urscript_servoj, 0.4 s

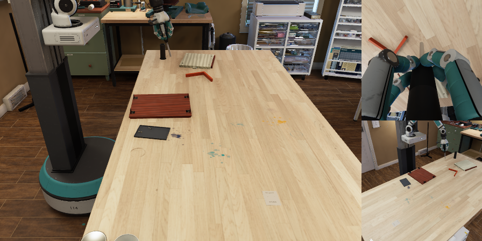R joints -26 26 113 -11 30 -60, 551 219 1017, 22 0 -98, -9 100 -2, 26, tips 0 -19 145, 16 -11 145, 18 12 146, -8 21 145, -21 -1 145. Torso joints 775. Base. Camera 683 -1569 1505, -2 86 -52, 100 2 0
servoj([-0.4622, 0.4502, 1.9733, -0.1884, 0.5207, -1.0441])
rq_move(213)
set_thumb([0.000, -0.019, 0.145])
set_index([0.016, -0.011, 0.145])
set_middle([0.018, 0.012, 0.146])
set_ring([-0.008, 0.021, 0.145])
set_little([-0.021, -0.001, 0.145])
set_torso([0.775])
set_base([0.000, 0.000, 0.0000])

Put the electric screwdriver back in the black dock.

servoj([-0.6145, 0.5400, 1.7919, -0.1349, 0.6822, -1.2543])
rq_move(237)
set_thumb([0.000, 0.004, 0.130])
set_index([-0.015, 0.007, 0.119])
set_middle([-0.012, -0.011, 0.119])
set_ring([0.010, -0.011, 0.119])
set_little([0.016, 0.004, 0.117])
